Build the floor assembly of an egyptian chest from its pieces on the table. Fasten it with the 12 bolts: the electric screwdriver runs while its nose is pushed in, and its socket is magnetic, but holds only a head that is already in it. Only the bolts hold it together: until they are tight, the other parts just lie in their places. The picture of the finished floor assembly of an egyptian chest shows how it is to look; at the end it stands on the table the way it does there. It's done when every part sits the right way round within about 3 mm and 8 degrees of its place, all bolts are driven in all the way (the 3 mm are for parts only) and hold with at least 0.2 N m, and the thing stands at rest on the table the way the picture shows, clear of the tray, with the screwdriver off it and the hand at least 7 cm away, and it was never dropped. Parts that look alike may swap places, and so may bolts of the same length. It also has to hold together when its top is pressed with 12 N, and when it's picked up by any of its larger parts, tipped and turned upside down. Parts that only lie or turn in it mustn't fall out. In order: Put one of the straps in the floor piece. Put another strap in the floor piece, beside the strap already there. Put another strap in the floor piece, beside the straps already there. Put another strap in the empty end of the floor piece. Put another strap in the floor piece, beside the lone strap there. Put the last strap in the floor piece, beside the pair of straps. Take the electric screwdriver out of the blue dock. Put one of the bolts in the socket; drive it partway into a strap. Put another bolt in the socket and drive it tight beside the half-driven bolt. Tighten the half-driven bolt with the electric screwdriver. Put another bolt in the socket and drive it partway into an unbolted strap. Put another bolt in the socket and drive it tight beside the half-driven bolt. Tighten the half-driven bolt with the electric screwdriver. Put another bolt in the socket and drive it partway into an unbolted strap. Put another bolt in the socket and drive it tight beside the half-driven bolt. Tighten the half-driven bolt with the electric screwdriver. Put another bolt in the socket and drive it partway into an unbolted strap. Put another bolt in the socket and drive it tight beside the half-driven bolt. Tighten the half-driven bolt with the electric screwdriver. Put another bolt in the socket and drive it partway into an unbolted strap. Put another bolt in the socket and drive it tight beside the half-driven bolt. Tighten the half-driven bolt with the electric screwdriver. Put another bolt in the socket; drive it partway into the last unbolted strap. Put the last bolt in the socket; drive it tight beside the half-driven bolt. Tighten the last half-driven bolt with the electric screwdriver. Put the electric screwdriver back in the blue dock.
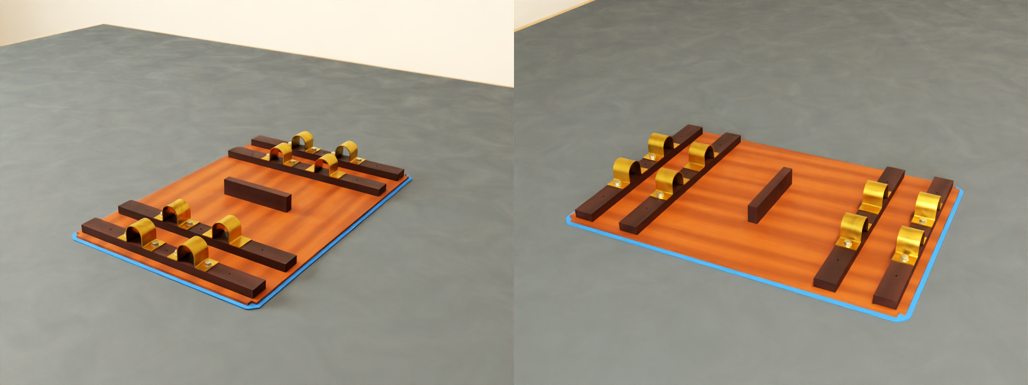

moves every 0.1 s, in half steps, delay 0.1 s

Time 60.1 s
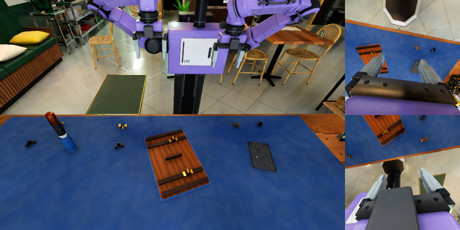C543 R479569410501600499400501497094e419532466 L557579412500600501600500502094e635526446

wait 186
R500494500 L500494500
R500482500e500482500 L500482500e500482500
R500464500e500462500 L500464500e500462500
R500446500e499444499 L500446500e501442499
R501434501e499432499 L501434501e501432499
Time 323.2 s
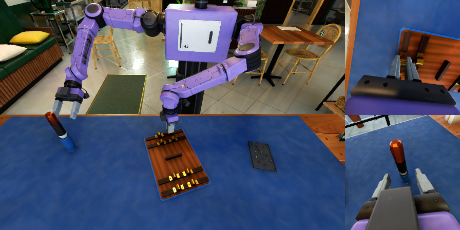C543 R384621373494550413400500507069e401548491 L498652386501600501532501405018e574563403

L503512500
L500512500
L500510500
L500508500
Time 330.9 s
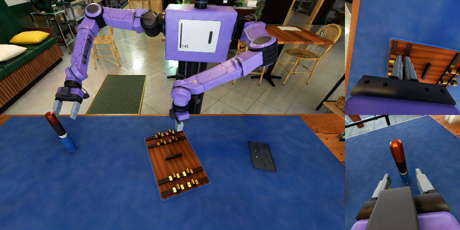C543 R384621373494550413400500507069e401548491 L514644379501600501533500406009e592555399

L625496453
L626498452e600496508
L628500453
L629502452e593500521
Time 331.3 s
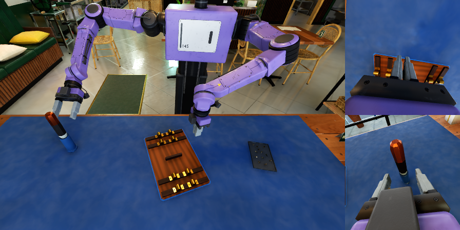C543 R384621373494550413400500507069e401548491 L532644372500600501533500406009e605554400

L629502452
L628500453e583504528
L626498454
L626498454
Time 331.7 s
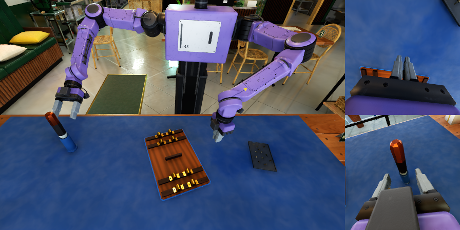C543 R384621373494550413400500507069e401549491 L557644363500600501533501406009e625554405

L626498454e565504532
L621500454
L612500457
L595500463
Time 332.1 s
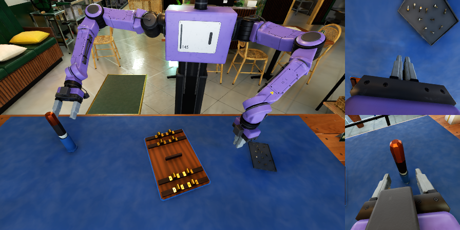C543 R384621373494549413400500507069e401549492 L578644355500600501533501406009e635555411

L572498471
L544498482499500499500
L521498490
hold
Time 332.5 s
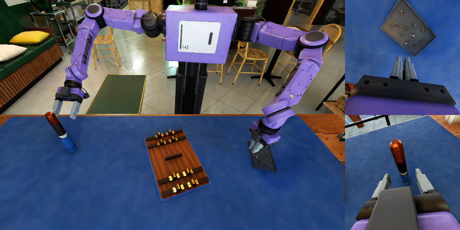C543 R384621373494550413400500507069e401549492 L590643351501600501533501406009e638555413

hold
hold
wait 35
R500500500500500500492
R494504500e500514506
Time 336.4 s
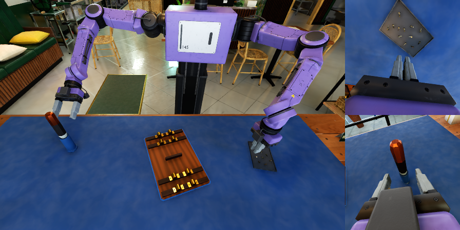C543 R384621373494550413400500507069e401549492 L590643351501600500533500406009e638554413

R492508494e499532507 Le500500500
R496510484500498500500e499544504
R500512472500494500500
R500516463501492499500
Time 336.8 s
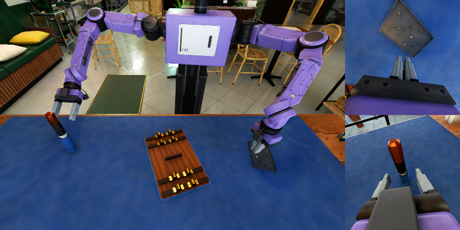C543 R384623371494550413400500506061e401555492 L590643351501600500533500406009e638555413

R499520459500492500500e495532463
R500520458499492499500e496516453
R499522459500494500500e498502446 Le499496499
R498526458e499498442
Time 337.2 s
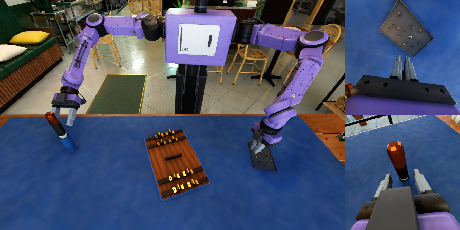C543 R384626364499550413400501502061e400559485 L590643351501600500533500406009e637554413

R496526459e500500443 Le501506501
R497524463499500501500
R499522467e502508459
R499518476
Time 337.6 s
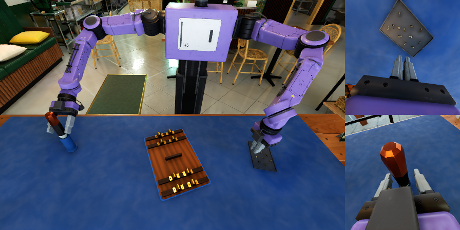C543 R383630357499550413400500501061e401560476 L590644351501600501533500406009e637554413

R500508480
R501506490500500500500
hold
hold
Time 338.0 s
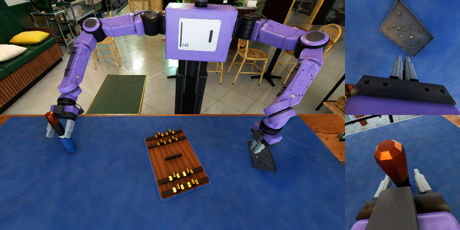C543 R383632355499550413400500501061e401561473 L590643351501600500533500406009e638555413

hold
R500500500500500500460
R500500500500500500460
R500500500500500500460
R500500500500500500490
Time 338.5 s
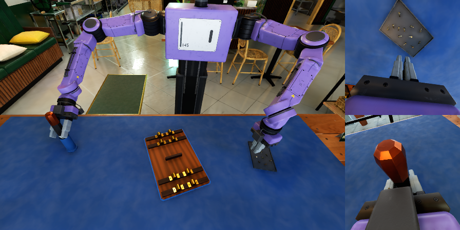C543 R383632355499550413400500501036e401561473 L590643351501600500533500406009e638555413

R500500500500500500490
R500500500500500500490
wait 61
R500494500 L510506507499494504500
R500482500 L534518523493482513500
R500466500 L558530539487470521500
R500448500 L576536549484462527500
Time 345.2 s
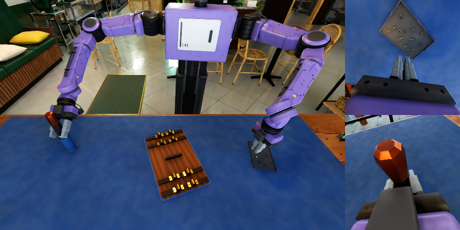C543 R383630354499550413400500501036e401559474 L594646353496600497541499409009e644555418

R503438503 L576536549484462527500
R501438501 L562532540488470523500
R500440500 L544530530493478518500
R497442497 L532526521494484514500
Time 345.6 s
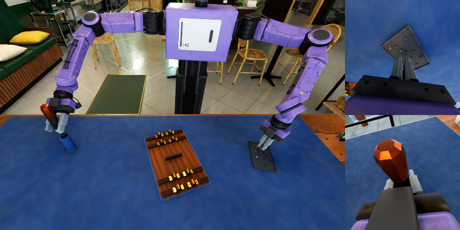C543 R384620355499550413400500501036e400553476 L605651360483598487557499418009e655557431

R500438497 L520518514
R501434499 L511508509
R504430501
R518432502
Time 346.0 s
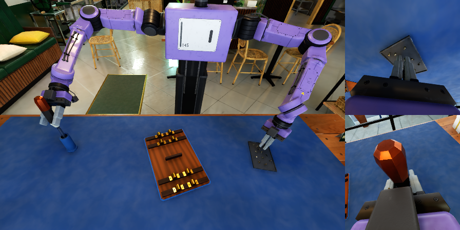C543 R384610355499550413400500501036e401546477 L608654362480597485561500421009e657558434

R540436500500498500500
R571450503
R599468504501496501500
R619484507500496500500e524424476
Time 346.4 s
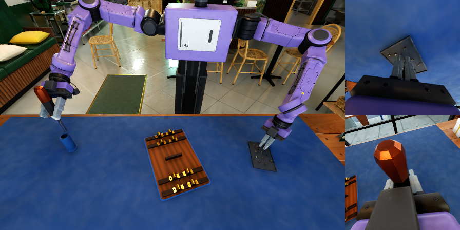C543 R394601355500550413400500500036e403534477 L608654362480597485561500421009e657558434

R631494508500494500500
R636498510500494500500
R639500510500494500500 L500500500
R640500508500494500500e540444449
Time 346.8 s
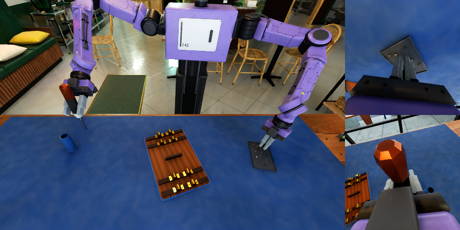C543 R416601356502550413400500498036e409521470 L608654362480597485561500421009e657558434

R641498507500494500500
R640498505501494499500
R637500505501494499500
R636504507500494500500
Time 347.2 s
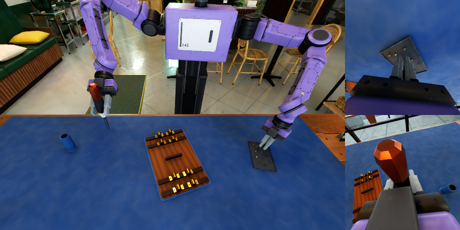C543 R440601357505550413400500494036e417512460 L608654362480597485561500421009e657558434

R633504507500494500500
R636502507500494500500e563476430
R637502508500494500500
R640504508500494500500
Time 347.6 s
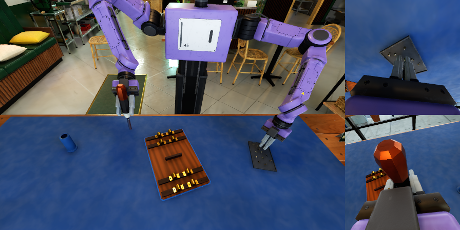C543 R463602358507550414400500492036e429507447 L608654362480597485561500421009e657558434

R640504508500494500500
R640502508500494500500
R640498508500492500500
R637498508
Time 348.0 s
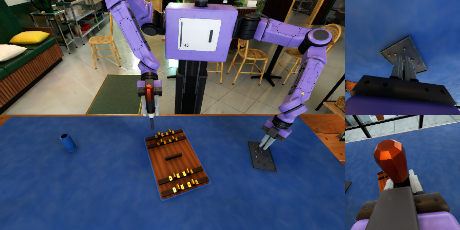C543 R487602360510550414401500488036e445505436 L608654362480597485561500421009e657558434

R637498508500494500500e595502457
R637500511500494500500
R638502513500494500500
R633502512499494499500
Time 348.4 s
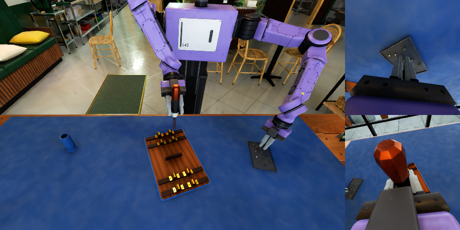C543 R510603361513550414401500485036e462505429 L608654362480597485561500421009e657558434

R624500512499494499500
R600500511
R575498508500496500500
R544498505
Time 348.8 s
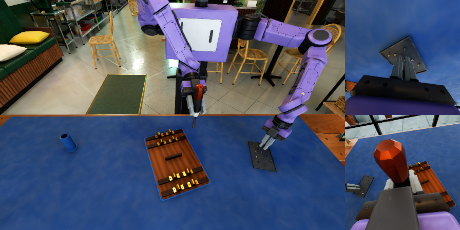C543 R529603363515549414401500483036e475507427 L608654362480597485561500421009e657558434

R521498502
hold
hold
hold
hold
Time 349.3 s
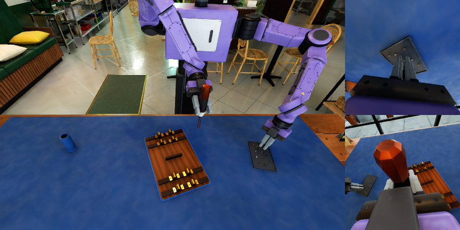C543 R531603363516550415402500482036e477507426 L608654362480597485561500421009e657558434

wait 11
L501500501
L504504504
L506508506
R500498503 L508510509
L510510507
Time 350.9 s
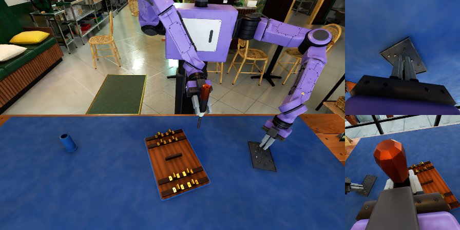C543 R531603363516550415402500482036e477507426 L609654362480597485561500421009e657558434

L508510506
L504510504
L501510501
L500510500
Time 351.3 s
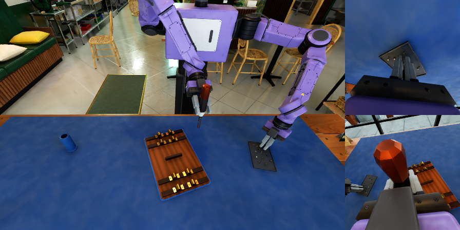C543 R531603363516550415402500482036e477507426 L610656363480597485561500421009e658558435

L500508500
L499506501
L499504501
L499504501
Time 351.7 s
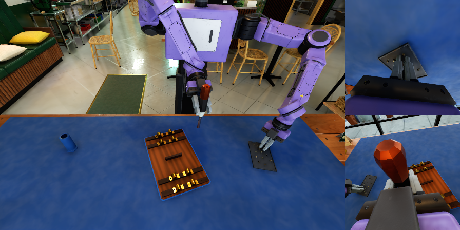C543 R531603363516550415402500482036e477507426 L610658363480597485561500421009e657559434

L500504500
L501504501
L500504503
L500504503
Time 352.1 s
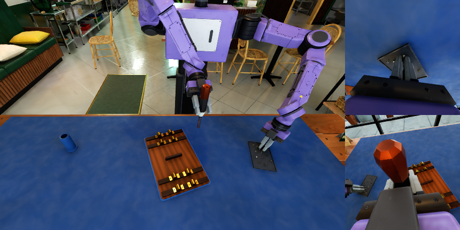C543 R531603363516550415402500482036e477507426 L610658363480597485561500421009e657559434

L500500500
hold
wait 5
L500500503500500500497
L500498503
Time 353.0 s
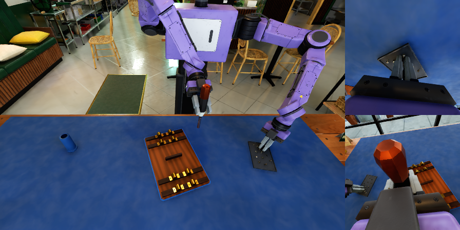C543 R531603363516550415402500482036e477507426 L610658363480597485561500421003e657559434

L500498503500500500505
hold
hold
L501498501
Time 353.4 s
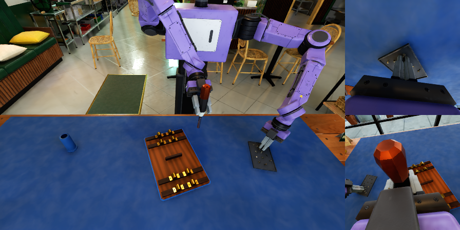C543 R531603363516550415402500482036e477507426 L610658364480597485561500421005e657559434

hold
L503500503
L503500503
L503500503
L503500503
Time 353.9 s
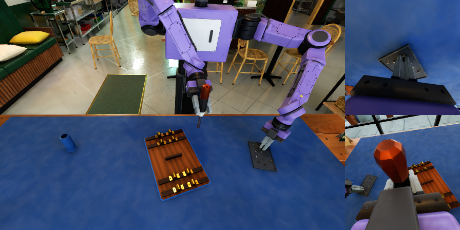C543 R531603363516550415402500482036e477507426 L610658364480597485561500421005e658559435

L503502503
L501504501
L501506501
L500508500
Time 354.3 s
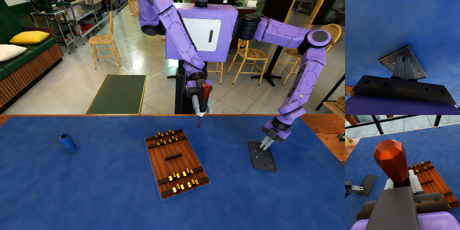C543 R531603363516550415402500482036e477507426 L611658364480597485561500421005e658559435

L500500500
hold
hold
hold
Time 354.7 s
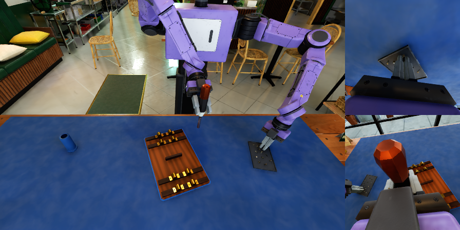C543 R531603363516550415402500482036e477507426 L611658364480597485561500421005e658559435

hold
hold
hold
L500500500500500500497
hold
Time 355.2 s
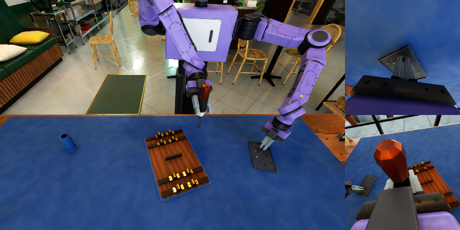C543 R531603363516550415402500482036e477507426 L611658364480597485561500421002e658559435

hold
hold
hold
L499498501500500500509
L499494501
